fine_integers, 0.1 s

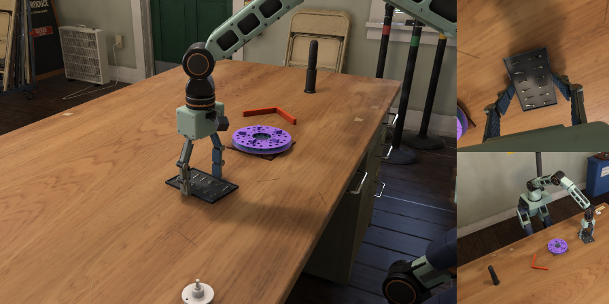R 619 174 18, 1 0 -100, 21 98 0, 95. Base. Camera 156 946 509, 41 -81 -42, -89 -46 1
61877,17419,1811,3291,31188,-7,9547,0,0,0

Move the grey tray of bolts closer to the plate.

61582,17279,3170,3079,31220,-14,8646,-1,19,0
